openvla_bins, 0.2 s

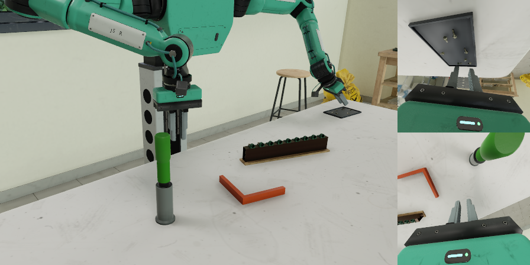R -52 6 886, -1 93 36, -94 12 -32, 15. L 663 -142 1618, 64 64 42, -24 -36 90, 24. Base. Camera 500, 0 -93 -36

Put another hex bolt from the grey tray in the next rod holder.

128 128 128 128 128 128 36 130 133 132 129 129 127 56 128 128 128
